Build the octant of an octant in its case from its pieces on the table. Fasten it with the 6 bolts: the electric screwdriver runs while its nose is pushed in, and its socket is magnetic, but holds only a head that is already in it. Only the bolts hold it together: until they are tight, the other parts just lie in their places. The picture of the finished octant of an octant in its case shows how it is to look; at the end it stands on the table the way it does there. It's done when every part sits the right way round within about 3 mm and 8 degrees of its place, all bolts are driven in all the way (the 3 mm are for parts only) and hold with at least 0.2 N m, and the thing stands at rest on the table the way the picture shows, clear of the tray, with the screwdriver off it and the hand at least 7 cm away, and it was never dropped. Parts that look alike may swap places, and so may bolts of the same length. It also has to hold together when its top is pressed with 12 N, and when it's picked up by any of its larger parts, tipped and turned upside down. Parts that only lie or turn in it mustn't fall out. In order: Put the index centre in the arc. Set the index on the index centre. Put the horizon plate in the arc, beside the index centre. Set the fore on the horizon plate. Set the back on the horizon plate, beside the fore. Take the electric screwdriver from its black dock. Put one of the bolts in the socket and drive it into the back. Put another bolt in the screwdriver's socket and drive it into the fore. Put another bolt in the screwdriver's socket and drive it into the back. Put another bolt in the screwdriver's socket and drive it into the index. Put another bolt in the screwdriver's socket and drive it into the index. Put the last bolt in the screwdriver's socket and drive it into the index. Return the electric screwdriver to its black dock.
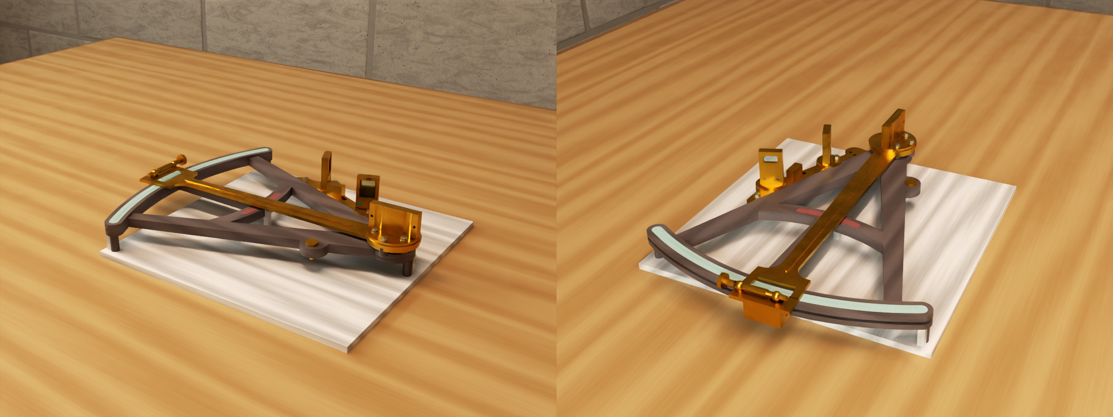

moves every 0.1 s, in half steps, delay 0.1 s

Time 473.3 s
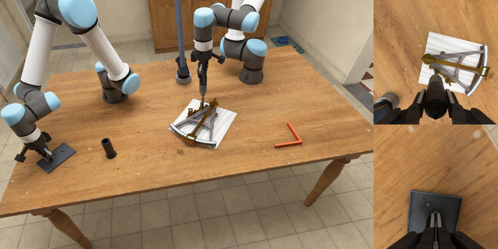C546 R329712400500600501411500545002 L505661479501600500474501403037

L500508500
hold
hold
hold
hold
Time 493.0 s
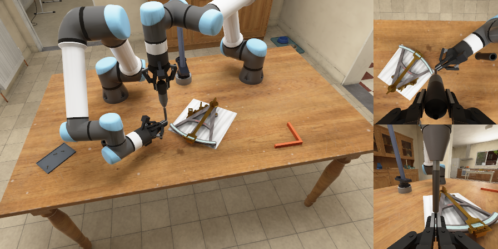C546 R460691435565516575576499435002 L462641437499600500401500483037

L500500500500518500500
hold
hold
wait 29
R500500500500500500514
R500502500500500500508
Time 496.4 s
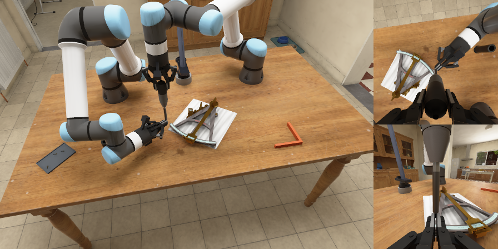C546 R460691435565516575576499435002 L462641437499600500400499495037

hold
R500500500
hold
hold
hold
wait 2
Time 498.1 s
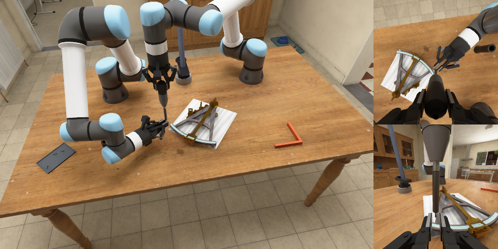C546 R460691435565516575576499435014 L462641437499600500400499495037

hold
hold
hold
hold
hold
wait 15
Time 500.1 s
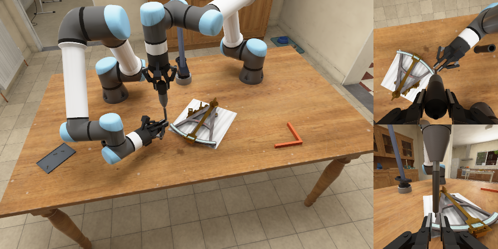C546 R460691435565516575576499435014 L462641437499600500400499495037

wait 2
R498500498
R495498493
R485498490498500502500
R471498490494498503500
R453496492485496506500 L502496500
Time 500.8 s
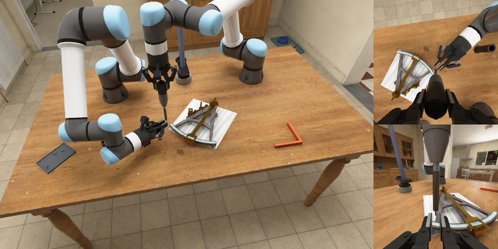C546 R459691434565516575576499435014 L462641437499600500400499495037

R436494493478496511500 L502494500
R421496499469498518503 L507492507
R410500506462498525503 L518494517
R404504511457498533496 L528498530
R398508510456500538500 L539504542
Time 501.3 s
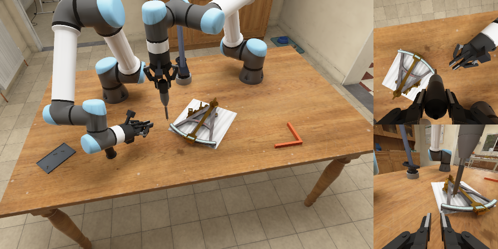C546 R440690433559541569577495437017 L464641439499600500400499494037

R394508508456504542500 L547510553
R390508505455508546500 L557518558498500498500
R393508502459510549500 L557522556
R395508498459514551500 L555524554
R398510494460520553503 L546526547
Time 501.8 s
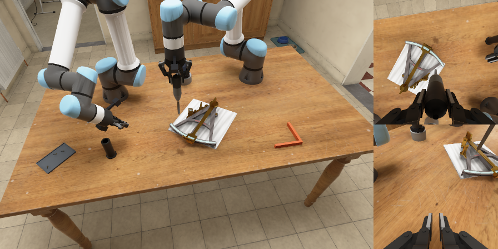C546 R410693434538583541574499433012 L477645453500600499400500495037

R396510490462524553500 L533530537
R399510484464526554497 L521530523
R406512481464528554500 L513524512
R410510478467528550500 L505518505
R410506476469528546500 L500510502
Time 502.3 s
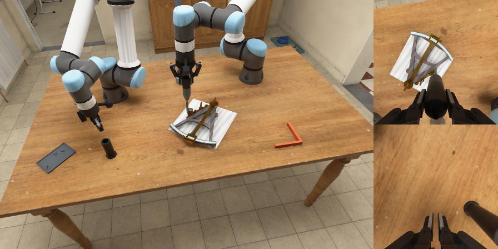C546 R382695431498600505555505417009 L486653461500600499400500494037

R409506471474528541500 L500504500
R412510468479522534500 L500500500
R408514463485516524500
R410514462492510515500
R409516457495504509500
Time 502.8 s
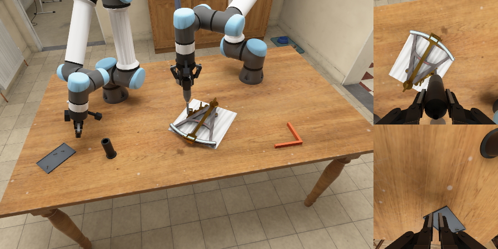C546 R360697424468594489535501406009 L486655462500600499400500495037

R411520456
R421524459
R434528463
R449528471
R464528481
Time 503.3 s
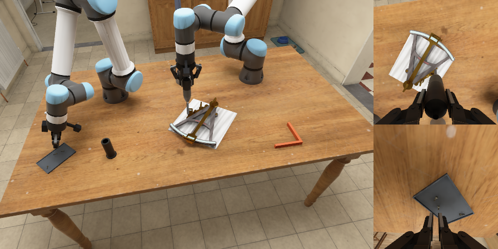C546 R335703412463592487532500405009 L486655462500600499400500495037

R481522489
R493516493
R499508496
R500504500500500500500
hold
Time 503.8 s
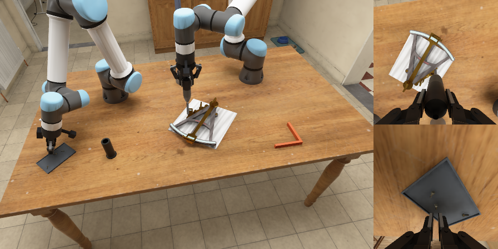C546 R330708409462592487532500405009 L486655462500600499400500495037

hold
hold
hold
hold
hold
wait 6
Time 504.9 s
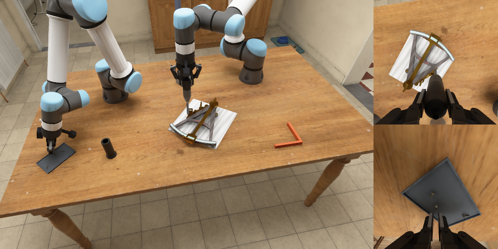C546 R330708409462592487532500405009 L486655462500600499400500495037

hold
hold
hold
hold
hold
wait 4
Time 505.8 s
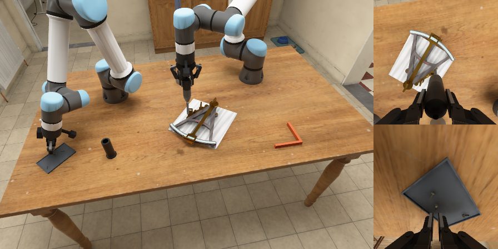C546 R330708409462592487532500405009 L486655462500600499400500495037

hold
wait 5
L500500500
L500502502
L499506506
L499506504
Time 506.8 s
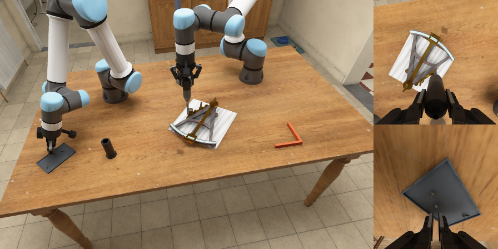C546 R330708409462592487532500405009 L486656462500600499400500495037

L500506500
L500502500
hold
hold
hold
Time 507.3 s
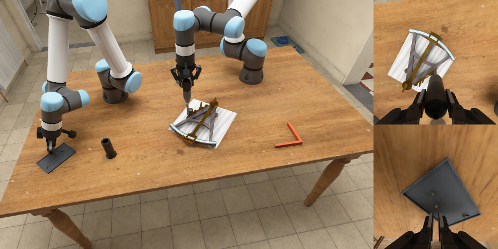C546 R330708409462592487532500405009 L486657462500600499400500495037

hold
hold
hold
hold
hold
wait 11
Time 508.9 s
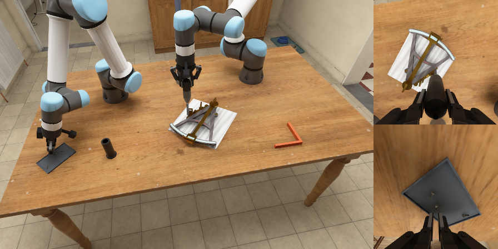C546 R330708409462592487532500405009 L486657462500600499400500495037

hold
hold
hold
hold
hold
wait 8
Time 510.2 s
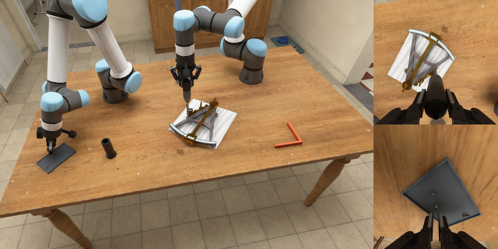C546 R330708409462592487532500405009 L486657462500600499400500495037

hold
hold
hold
hold
hold
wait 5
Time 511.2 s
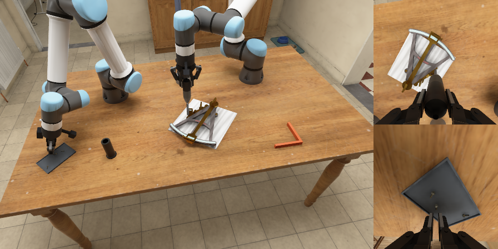C546 R330708409462592487532500405009 L486657462500600499400500495037

hold
hold
hold
hold
hold
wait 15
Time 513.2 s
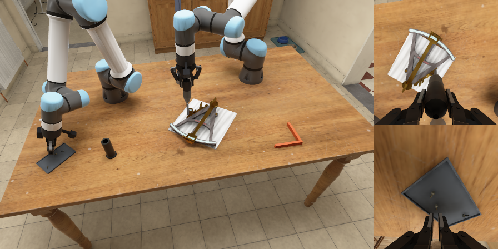C546 R330708409462592487532500405009 L486657462500600499400500495037

hold
L500500500
L500506500
L500510500
L500510500
L500508500
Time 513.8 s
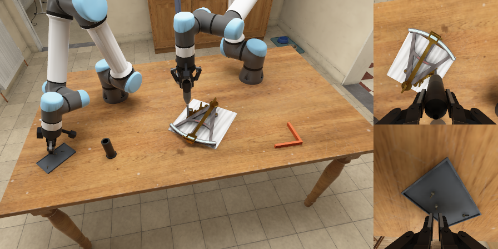C546 R330708409462592487532500405009 L486659462500600499400500495037

L500508500
L500508500
L500510500
hold
hold
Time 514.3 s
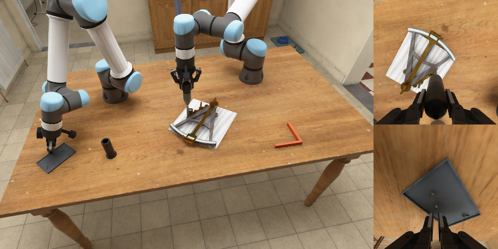C546 R330708409462592487532500405009 L486661462500600500400500495037

hold
hold
hold
L500508502
R500502500
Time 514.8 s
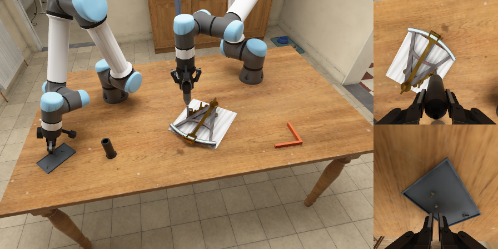C546 R330708409462592487532500405009 L486661462500600500400500495037

R500508498
R498510498500498500500 L500506500
R498508498
R500508500 L500508500
R500508500
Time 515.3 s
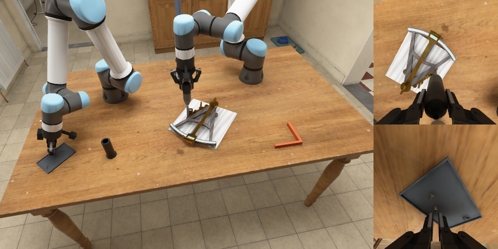C546 R330710408462592487533500405009 L486661462501600500400501495037

R500508500
R500506500
R500506500
R500508500 L500508502
R500500500
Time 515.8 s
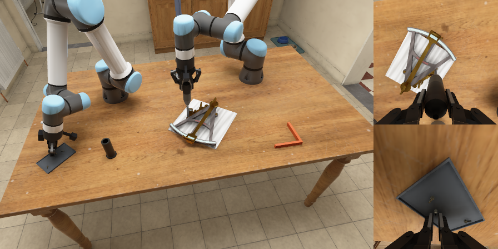C546 R330711408462592487533500405009 L486661462501600500400501494037

hold
L502506500
hold
L500506500
hold
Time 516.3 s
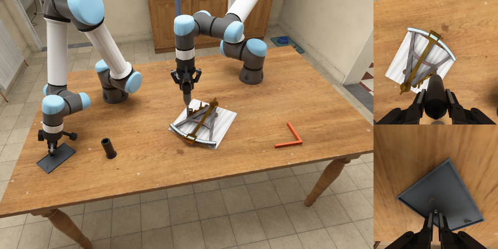C546 R330711408463592487533500406009 L486662462500600499400500494037

R500500500500500500491
hold
L500508502
hold
hold
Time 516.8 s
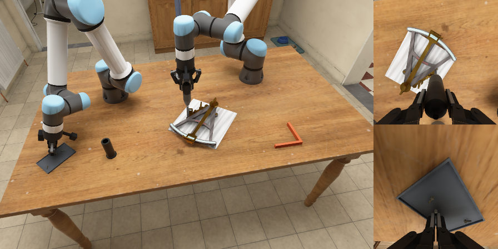C546 R330711408463592487533500406002 L486662462501600499400500495037

L500506500
hold
hold
hold
L500508500
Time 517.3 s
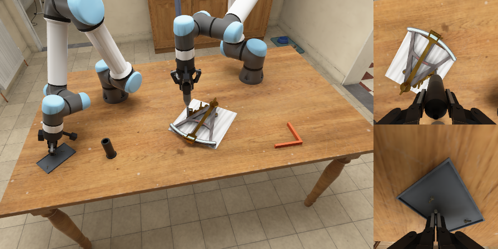C546 R330711408463592487533500406002 L486662462501600499400500495037

hold
hold
hold
hold
hold
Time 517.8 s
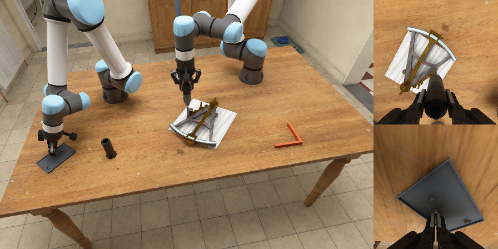C546 R330711408463592487533500406002 L486662462501600500400500494037

hold
L500508502
hold
L500506500
hold
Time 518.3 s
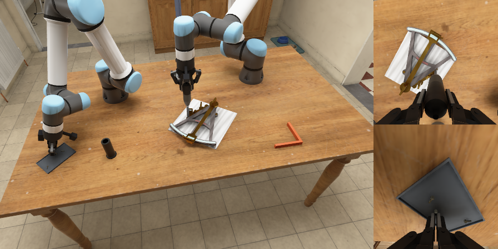C546 R330711408463592487533500406002 L486662462501600499400500494037

hold
L500508502
hold
hold
hold
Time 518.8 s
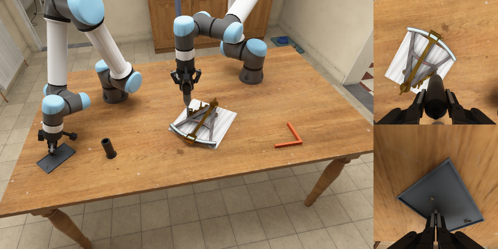C546 R330711408463592487533500406002 L486662462500600499400500494037

hold
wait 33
L500506500
R500496500 L500500500
R500490500 L502492500
R507480505503498496500 L502484500
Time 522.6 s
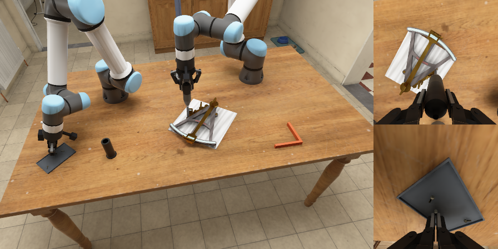C546 R330711408462592487533500406002 L486662462500600499400500495037

R518474513505494493500 L500474500
R535468523510488487500 L496460497
R552464531515484482500 L493458495
R569466542519480476500 L481458489
R580474547524476471500 L470462482500498500500
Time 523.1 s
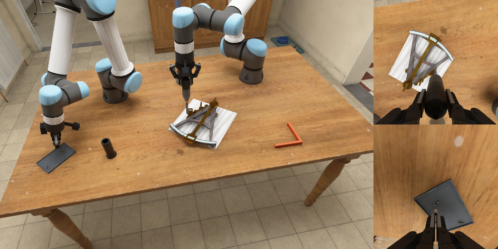C546 R339703414473596491543504410002 L485653461500600499400500495037

R584478550525476467500 L455466472500496500500
R586478550527476467500 L445470462500496502500
R591480547527476467500 L437474459500496500500
R595482541529478468500 L431474456500494500500
R596484533529480468500 L431474456500494502500
